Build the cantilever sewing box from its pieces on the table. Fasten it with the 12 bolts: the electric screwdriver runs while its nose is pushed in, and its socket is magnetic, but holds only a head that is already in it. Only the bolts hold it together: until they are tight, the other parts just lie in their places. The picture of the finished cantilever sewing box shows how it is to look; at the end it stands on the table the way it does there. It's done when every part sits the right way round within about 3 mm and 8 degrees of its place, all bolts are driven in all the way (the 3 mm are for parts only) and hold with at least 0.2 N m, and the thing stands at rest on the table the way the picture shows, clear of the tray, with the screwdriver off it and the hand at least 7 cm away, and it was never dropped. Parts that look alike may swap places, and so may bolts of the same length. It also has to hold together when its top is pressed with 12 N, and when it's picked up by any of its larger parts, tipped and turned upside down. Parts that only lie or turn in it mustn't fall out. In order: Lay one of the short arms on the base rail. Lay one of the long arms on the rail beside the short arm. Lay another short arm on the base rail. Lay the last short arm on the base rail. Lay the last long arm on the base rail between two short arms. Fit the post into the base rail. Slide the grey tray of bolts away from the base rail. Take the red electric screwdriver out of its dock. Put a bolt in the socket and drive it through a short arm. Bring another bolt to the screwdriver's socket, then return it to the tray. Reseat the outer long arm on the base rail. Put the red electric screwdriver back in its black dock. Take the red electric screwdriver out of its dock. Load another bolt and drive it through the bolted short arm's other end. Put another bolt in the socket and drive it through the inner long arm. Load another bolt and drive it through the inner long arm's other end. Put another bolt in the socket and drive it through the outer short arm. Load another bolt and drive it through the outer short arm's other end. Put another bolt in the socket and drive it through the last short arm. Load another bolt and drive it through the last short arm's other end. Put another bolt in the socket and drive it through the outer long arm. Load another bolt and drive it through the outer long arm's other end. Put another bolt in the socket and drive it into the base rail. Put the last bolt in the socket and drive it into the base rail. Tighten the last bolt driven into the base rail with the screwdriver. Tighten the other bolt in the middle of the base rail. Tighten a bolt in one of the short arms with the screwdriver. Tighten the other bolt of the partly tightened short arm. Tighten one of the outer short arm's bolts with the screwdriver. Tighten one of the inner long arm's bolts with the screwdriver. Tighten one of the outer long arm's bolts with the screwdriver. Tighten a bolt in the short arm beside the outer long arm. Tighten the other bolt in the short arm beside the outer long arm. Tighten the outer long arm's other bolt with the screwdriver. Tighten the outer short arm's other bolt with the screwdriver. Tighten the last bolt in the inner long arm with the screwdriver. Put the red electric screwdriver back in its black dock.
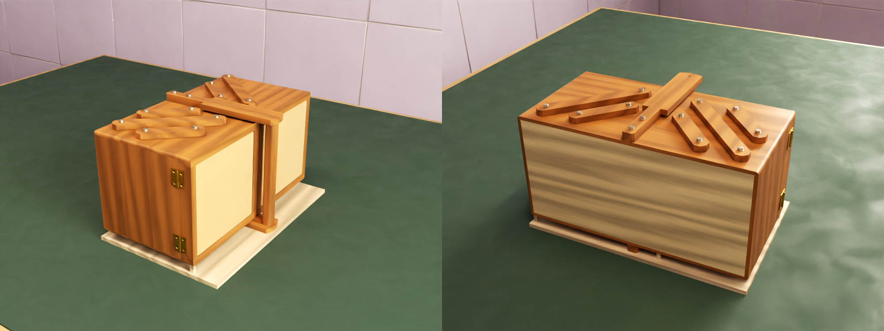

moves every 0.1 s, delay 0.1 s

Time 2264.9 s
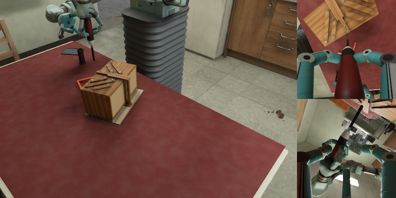C538 R411617547573511432568500573070t500457647i537522646m463521646e381620657 L429617525502600499461500408025t500523632i518491631m483492631e498566528

hold
hold
hold
hold
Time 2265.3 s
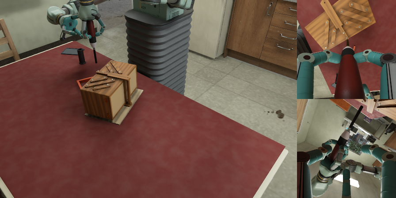C538 R412617544572510432569500573070t500457647i537522646m463521646e384620653 L431615523503600498460499408025t500523632i518491631m483492631e500566523

hold
hold
hold
hold
